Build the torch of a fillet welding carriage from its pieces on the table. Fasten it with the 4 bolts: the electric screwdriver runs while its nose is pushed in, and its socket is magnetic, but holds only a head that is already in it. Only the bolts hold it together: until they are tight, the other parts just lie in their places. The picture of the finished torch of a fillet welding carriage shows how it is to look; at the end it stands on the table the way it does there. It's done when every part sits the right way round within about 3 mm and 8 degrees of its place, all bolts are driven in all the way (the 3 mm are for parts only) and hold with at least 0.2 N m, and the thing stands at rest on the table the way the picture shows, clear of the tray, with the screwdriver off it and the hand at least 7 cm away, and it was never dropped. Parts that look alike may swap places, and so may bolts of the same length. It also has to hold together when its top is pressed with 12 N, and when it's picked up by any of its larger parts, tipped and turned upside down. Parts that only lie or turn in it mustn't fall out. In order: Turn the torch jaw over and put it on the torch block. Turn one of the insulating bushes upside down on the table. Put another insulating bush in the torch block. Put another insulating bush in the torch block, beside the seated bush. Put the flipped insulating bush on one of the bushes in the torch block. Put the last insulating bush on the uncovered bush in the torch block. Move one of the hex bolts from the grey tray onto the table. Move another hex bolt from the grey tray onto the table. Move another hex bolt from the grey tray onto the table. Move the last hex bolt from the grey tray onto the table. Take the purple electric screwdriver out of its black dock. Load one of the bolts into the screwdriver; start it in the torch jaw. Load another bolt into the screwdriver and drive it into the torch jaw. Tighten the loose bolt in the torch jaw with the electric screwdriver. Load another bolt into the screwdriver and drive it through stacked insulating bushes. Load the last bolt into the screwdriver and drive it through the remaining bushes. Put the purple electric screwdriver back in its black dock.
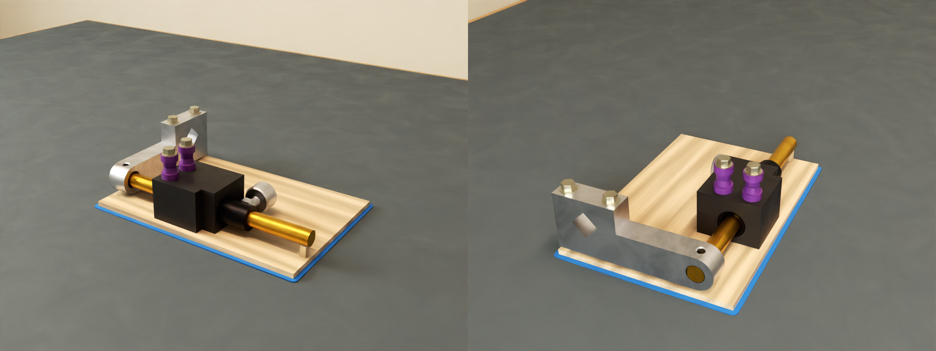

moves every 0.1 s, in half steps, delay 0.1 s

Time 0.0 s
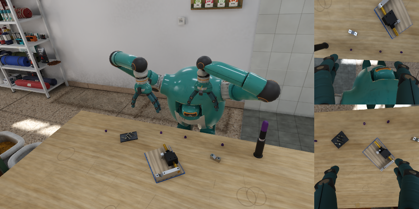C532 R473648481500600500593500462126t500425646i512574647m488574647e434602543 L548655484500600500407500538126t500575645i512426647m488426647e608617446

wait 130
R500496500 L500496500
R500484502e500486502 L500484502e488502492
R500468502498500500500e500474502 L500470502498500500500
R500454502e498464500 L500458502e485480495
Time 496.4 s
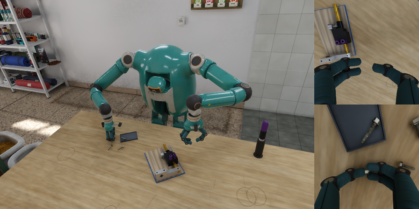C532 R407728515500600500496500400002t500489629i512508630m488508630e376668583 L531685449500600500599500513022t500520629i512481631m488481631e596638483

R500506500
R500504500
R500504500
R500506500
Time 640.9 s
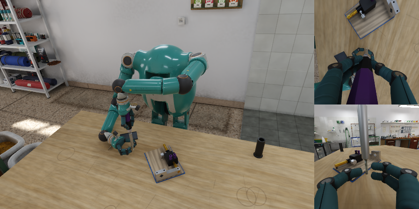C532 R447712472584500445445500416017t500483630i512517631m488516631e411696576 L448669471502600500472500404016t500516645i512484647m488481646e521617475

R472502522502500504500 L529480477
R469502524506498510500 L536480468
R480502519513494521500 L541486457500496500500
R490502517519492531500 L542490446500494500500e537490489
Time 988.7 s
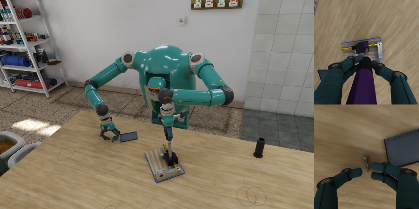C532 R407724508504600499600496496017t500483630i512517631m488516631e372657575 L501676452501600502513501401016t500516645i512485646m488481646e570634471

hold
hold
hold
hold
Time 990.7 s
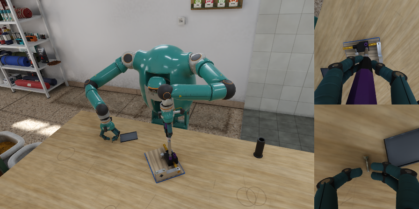C532 R407724508504600499600496496017t500483630i512517631m488516631e372657575 L501670452501600502513502401016t500516645i512485646m488481646e571625470

hold
hold
L500498500
hold
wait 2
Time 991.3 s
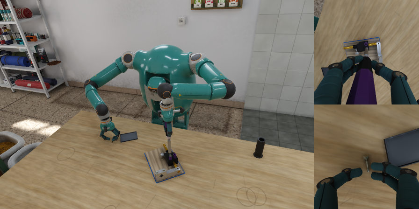C532 R407724508504600499600496496017t500483630i512517631m488516631e372657575 L501669452501600502513502401016t500516645i512485646m488481646e571625470

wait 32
R500502500500496500500
R503508501500492500500
R503510501500490500500
R503510501500488500500
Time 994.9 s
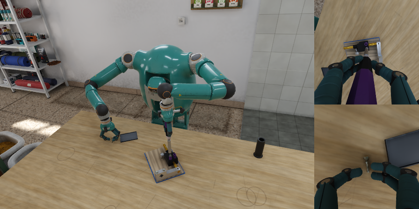C532 R407726508504600500600496500017t500483630i512517631m488516631e372657575 L501669452501600502513502401016t500516645i512485646m488481646e571625470

R502508499
R502508499500496500500
R500506500 Li500525488
R498504501
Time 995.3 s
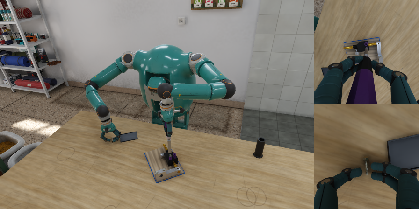C532 R408727508504600500600496505017t500483630i512517631m488516631e372658575 L501669452501600502513502401016t500516645i512485646m488481646e571625470

R498504501
R500506500
R500506500
R501506502
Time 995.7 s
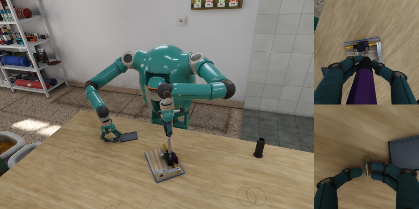C532 R407728508504600500600496505017t500483630i512517631m488516631e373658575 L501669452501600502513502401016t500516645i512485646m488481646e571625470

R501506502
R500500500
Rt500499501
hold
hold
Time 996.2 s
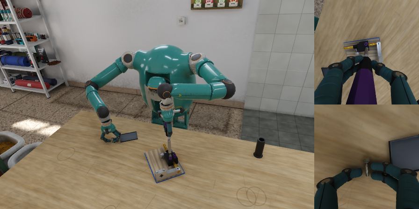C532 R407728508504600500600496505017t500482630i512517631m488516631e373659575 L501669452501600502513502401016t500516645i512485646m488481646e571625470

hold
hold
hold
hold
hold
hold
Rt500499501
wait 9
Rt500498501
hold
hold
hold
hold
hold
hold
hold
Rt500499501
hold
hold
R501502502
Rt500505500i500495500m500495500
hold
Ri500495500m500495500
Rt500504500i500495500m500494500
Ri500495500m500495500
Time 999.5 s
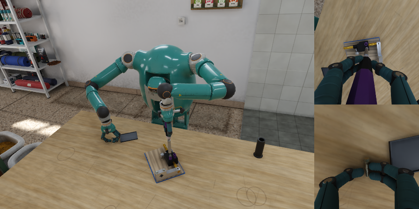C532 R407729509504600500600496505009t500486629i512512631m488512631e373658575 L501669452501600502513502401016t500516645i512485646m488481646e571625470

Rt500503500i500495499m500494499
Rt500504500i500495499m500495499
Rt500500499i500499499m500499499
Rt500502498i500499499m500499499
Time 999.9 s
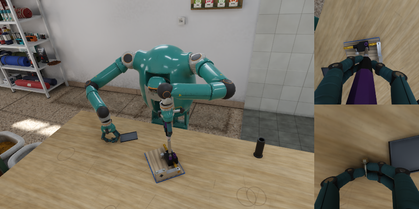C532 R407729509504600500600496505001t500489630i512508631m488507631e373658575 L501669452501600502513502401016t500516645i512485646m488481646e571625470

Rt500504497i500497498m500497498
Rm500497498
Ri500496498m500496498
hold
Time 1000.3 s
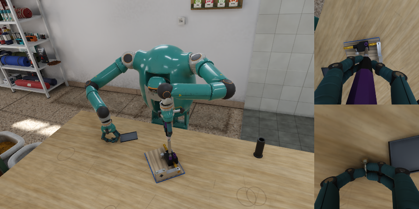C532 R408729509504600500600496505001t500489628i512507630m488507630e373659575 L501669452501600502513502401016t500516645i512485646m488481646e571625470

hold
R498502501t500504498
hold
hold
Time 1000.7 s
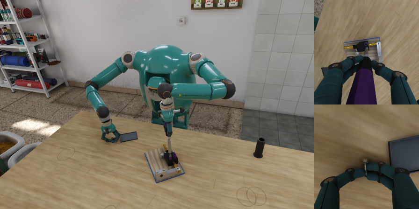C532 R408729509504600500600496505000t500489628i512507630m488506630e373659575 L501669452501600502513502401016t500516645i512485646m488481646e571625470

hold
hold
R500502500
hold
hold
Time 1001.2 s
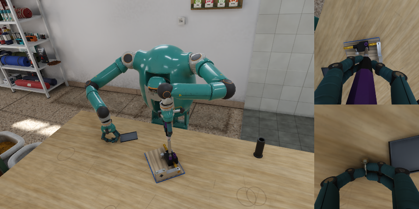C532 R408729509504600500600496505000t500489628i512507630m488506630e373659575 L501669452501600502513502401016t500516645i512485646m488481646e571625470

hold
hold
hold
hold
hold
hold
hold
Rm500497499
hold
hold
hold
hold
hold
hold
hold
hold
hold
hold
hold
hold
hold
hold
hold
Ri500496498
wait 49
Ri500496497
hold
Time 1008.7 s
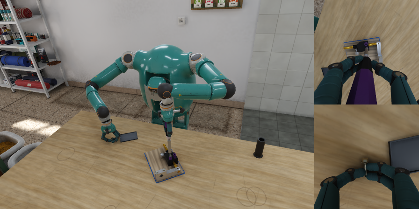C532 R408729509504600500600496505000t500489628i512507630m488506630e373659575 L501669452501600502513502401016t500516645i512485646m488481646e571625470

Rt500504499
Ri500496498
hold
Rt500504498
hold
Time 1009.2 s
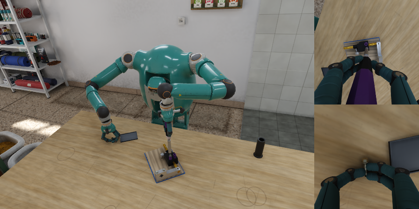C532 R408729509504600500600496505000t500490629i512507630m488506630e373659575 L501669452501600502513502401016t500516645i512485646m488481646e571625470

hold
hold
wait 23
Ri500497499
hold
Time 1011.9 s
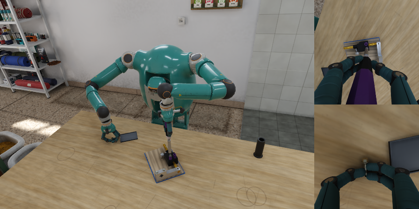C532 R408729509504600500600496505000t500490629i512507630m488506630e373659575 L501669452501600502513502401016t500516645i512485646m488481646e571625470

hold
Ri500496498
R500500500 L498498501
R500492500 L493496503500502500500
R499482498500502500500 L483492507500504500500
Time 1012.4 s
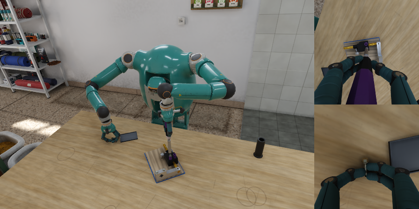C532 R408728509504600500600496505000t500490629i512507630m488506631e373658575 L500669452501600502512502401016t500516645i512485646m488481646e570625470

R502474495504506500500t500505497 L466488512500510500500e474478494
R510472492508510499500m500496499 L449484519500514500500
R517480482517522499500 L433474526500518500500e439478493
R521488476525534498500 L420470531500522500500
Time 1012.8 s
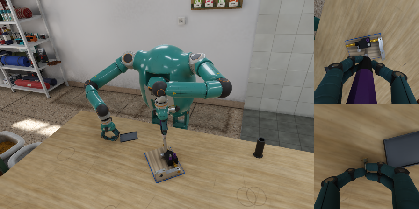C532 R408724508504600503600496500000t500490629i512506630m488506631e373657572 L494667455501600502506502400016t500516645i512485646m488481646e565622469

R526492470531542496500 L413470531500524500500e421462498
R530494468536548492500 L415476531500524500500
R533490465537552489500 L415470531498524501500
R532490467535552486500i500497499 L416470532501524502500e418478512
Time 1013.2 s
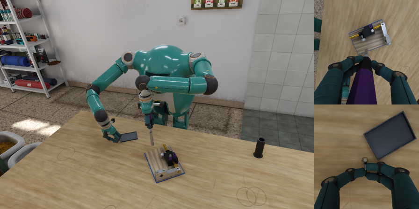C532 R414721502512597523595496469000t500490629i512506630m488506631e380659558 L475661461502600502488502401016t500516645i512485646m488481646e547616468

R530492468532552483500 L416468532501524502500
R530492468530552479500 L421470533498524501500
R531492470527550476500 L432474528498520501500
R529494471525550472500 L444480521501516502500
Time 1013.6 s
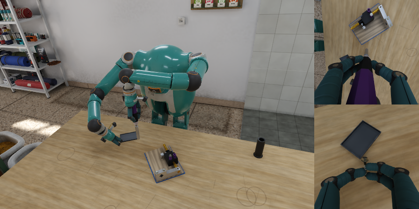C532 R422719495537585538574497433000t500490629i512506630m488506631e390661547 L457654468502600501470502405016t500516645i512485646m488481646e529611472

R529494471523552471500 L462494513501512502500
R529492471519552468500 L479510507
R530494473516552465500 L491516504498502501500
R529494475512552465500 L498516501
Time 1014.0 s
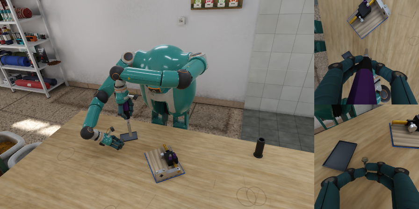C532 R430717487572564528538498408000t500490629i512506630m488506631e396666545 L448654472502600501462502408016t500516645i512485646m488481646e520611475

R531494474509552464500
R531494474504552464500 L502502499
R532496474501552461500
R533494475497552460500
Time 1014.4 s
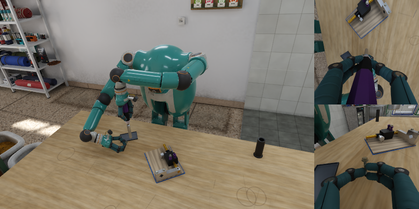C532 R436715482590543503504499400000t500490629i512506630m488506631e396674552 L448656472501600500461501408016t500516645i512485646m488481646e520612475

R536494477493552462500
R536494477490552465500m500496498
R532494478489546468500
R523496482489536474500
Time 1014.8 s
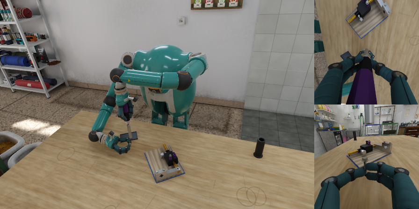C532 R444713475592516465465499406000t500490629i512506630m488506631e403689568 L448656472501600501461501408016t500516645i512485646m488481646e520612475

R516498487491526484500
R510500494494516492500
hold
hold
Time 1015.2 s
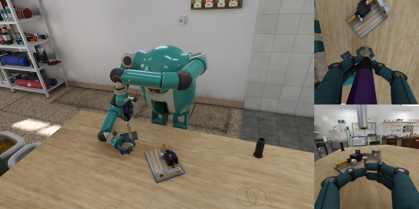C532 R447712472584500446446500416000t500490629i512506630m488506631e411696575 L448656472501600501461501408016t500516645i512485646m488481646e520612475

hold
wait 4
Rt500509494i500495498m500494496
Rt500511492i500493496m500491494
hold
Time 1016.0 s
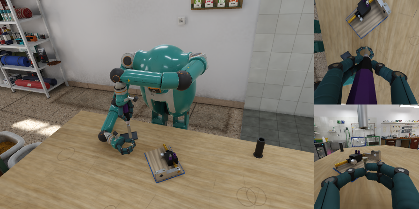C532 R447712472584500446446500416000t500490629i512506630m488506631e411696575 L448656472501600501461501408016t500516645i512485646m488481646e520612475

Rt500512492i500492496m500490494
hold
hold
hold
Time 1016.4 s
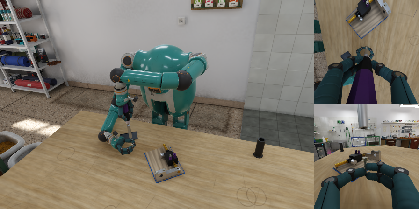C532 R447712472584500446446500416000t500490629i512506631m488506631e411696575 L448656472501600501461501408016t500516645i512485646m488481646e520612475

hold
hold
hold
Rt500512491
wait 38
Rm500490495
hold
hold
hold
hold
hold
hold
hold
hold
hold
hold
hold
hold
hold
hold
hold
hold
hold
hold
hold
hold
hold
hold
hold
hold
hold
hold
hold
hold
hold
hold
hold
hold
Rt500513490m500490494
Ri500492496
hold
hold
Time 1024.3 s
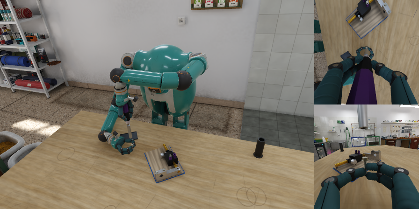C532 R447712472584500446446500416000t500490630i512506631m488506631e411696575 L448656472501600501461501408016t500516645i512485646m488481646e520612475

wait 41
Ri500493496
hold
hold
hold
hold
hold
hold
hold
hold
hold
hold
hold
hold
hold
hold
hold
hold
hold
hold
hold
hold
hold
hold
hold
hold
hold
hold
hold
L498500501502508499500
L499504503502520499500
L499510503500528500500
L498514501498528501500
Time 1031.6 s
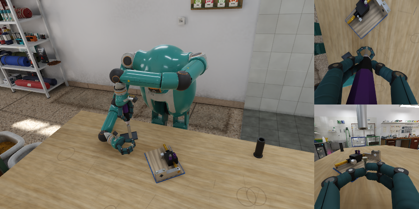C532 R447712472584500446446500416000t500490630i512506631m488506631e411696575 L448657472502600501452502412016t500516645i512485646m488481646e520613475

L498520501500528500500
Ri500493497 L498524501500528500500e500508500
L498526501500528500500
L500526500500526500500
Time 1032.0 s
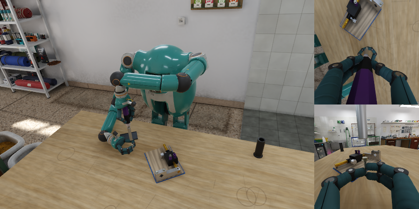C532 R447712472584500446446500416000t500490630i512506631m488506631e411696575 L447661472502600501437502423016t500516645i512485646m488481646e520614475

L500526500500518500500
L500518500
L500512500500502500500
L500508500
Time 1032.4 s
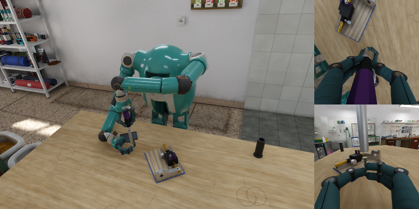C532 R447712472584500446446500416000t500490630i512506631m488506631e411696575 L447666472502600500427502432016t500516645i512485646m488481646e520617475

R500498500 L500504500
hold
hold
hold
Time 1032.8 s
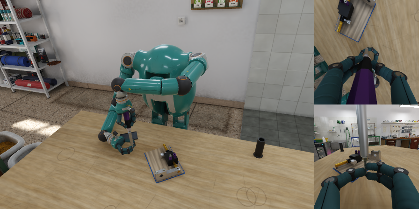C532 R447712472584500446446500416000t500490630i512506631m488506631e411696575 L447668472502600500427502432016t500516645i512485646m488481646e520618475

hold
hold
Ri500493496
hold
hold
hold
hold
hold
hold
hold
hold
Rm500491494
hold
hold
hold
hold
hold
hold
hold
hold
hold
hold
hold
hold
hold
hold
hold
hold
hold
Rm500491495
hold
hold
hold
hold
hold
hold
hold
hold
hold
hold
hold
hold
Ri500492496
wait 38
Lt500471485
hold
hold
hold
hold
hold
hold
hold
hold
hold
hold
hold
hold
hold
hold
hold
L502498499
hold
hold
hold
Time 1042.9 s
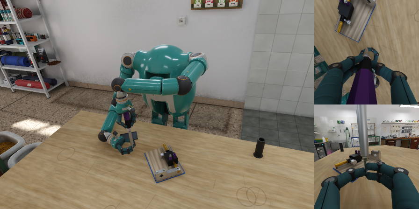C532 R447712472584500446446500416000t500490630i512506631m488506631e411696575 L447668472502600500427502432016t500516645i512485646m488481646e520618475

hold
hold
hold
hold
hold
hold
hold
hold
hold
hold
hold
hold
hold
hold
hold
Ri500492495
hold
hold
hold
hold
hold
hold
hold
hold
hold
hold
hold
hold
Rt500513489
hold
hold
hold
hold
hold
hold
hold
hold
hold
hold
hold
hold
hold
hold
Rm500492496
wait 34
Lt500471484
hold
hold
hold
hold
hold
hold
hold
hold
hold
hold
hold
hold
hold
hold
hold
hold
hold
L500500500
hold
L500502500
hold
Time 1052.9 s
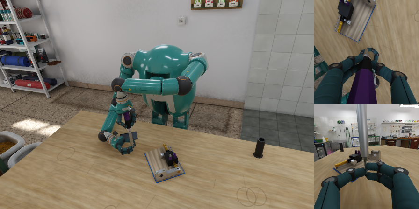C532 R447712472584500446446500416000t500490630i512506631m488506631e411696575 L447668472502600500427502432016t500516645i512485646m488481646e520618475

L500502500
hold
L500500500
L500500500
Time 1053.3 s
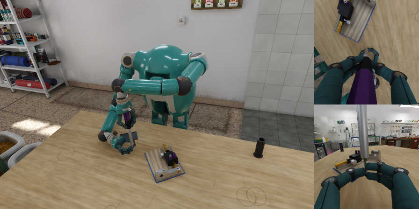C532 R447712472584500446446500416000t500490630i512506631m488506631e411696575 L447669472502600500427502432016t500516645i512485646m488481646e520619475

L501502502
L501502502
hold
L500500500
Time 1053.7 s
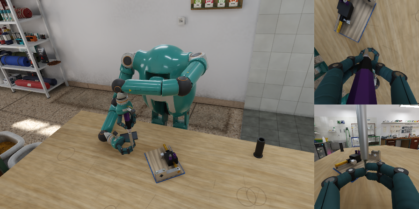C532 R447712472584500446446500416000t500490630i512506631m488506631e411696575 L447669472502600500427502432016t500516645i512485646m488481646e520619475

L500500500i500524489
L500502500
hold
R500498500 L500496500
